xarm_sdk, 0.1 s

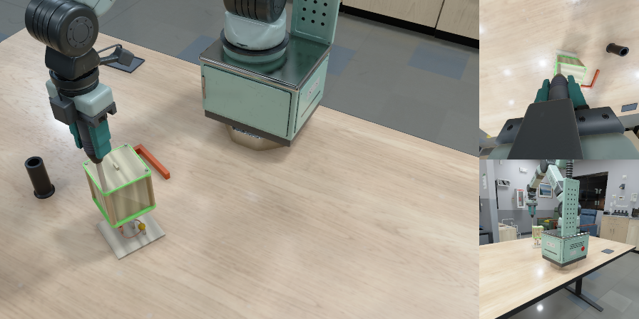R 517 -69 318, 0 -1 -100, -7 -100 1, 34. Camera 950 440 893, -63 -34 -70, -48 88 1
arm.set_servo_cartesian([516.9, -69.1, 318.2, 179.6, 0.2, -4.0])
arm.set_gripper_position(312)

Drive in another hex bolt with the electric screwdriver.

arm.set_servo_cartesian([513.3, -70.0, 307.2, 179.7, 0.1, -4.1])
arm.set_gripper_position(4)
